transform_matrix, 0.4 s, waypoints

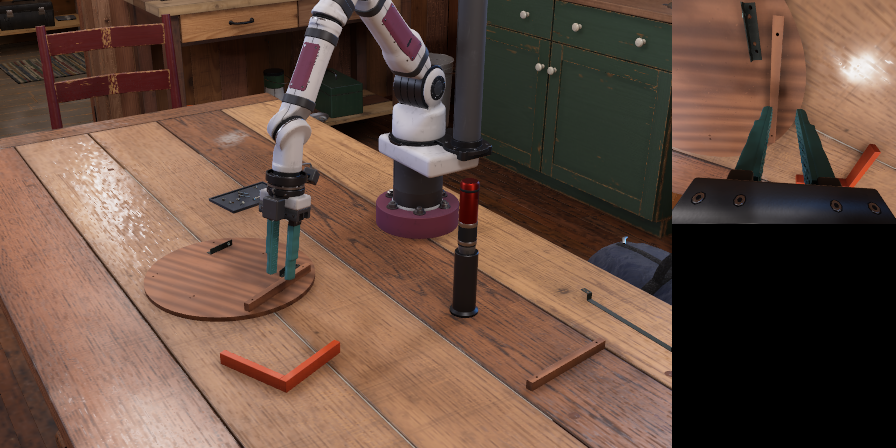R 385 142 818, 14 6 -99, -42 91 0, 28. Camera 964 1347 1509, -45 -79 -41, -86 50 -2
matrix: -0.895 -0.422 0.144 0.385 -0.417 0.907 0.062 0.142 -0.156 -0.005 -0.988 0.818; gripper: 0.028

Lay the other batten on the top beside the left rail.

matrix: -0.931 -0.357 0.072 0.379 -0.353 0.933 0.067 0.301 -0.091 0.037 -0.995 0.823
